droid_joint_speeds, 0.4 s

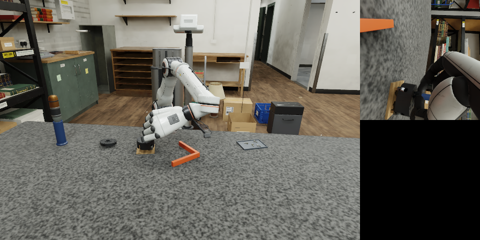R joints -28 28 80 -103 120 8, 610 33 63, -40 -72 -57, 84 -54 8, 0, tips 25 51 154, 27 80 156, 9 64 89, -14 61 79, -31 59 72. Torso joints 180. Base. Camera 1468 259 487, -93 -9 -36, -10 99 1

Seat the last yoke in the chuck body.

[-0.01, 0.01, 0.00, 0.00, 0.00, 0.01, 1.00, 0.000, 0.000, 0.000, 0.000, 0.000, 0.000, 0.000, 0.000, 0.000, 0.000, 0.000, 0.000, 0.000, 0.000, 0.000, 0.000, 0.000, 0.000, 0.000]
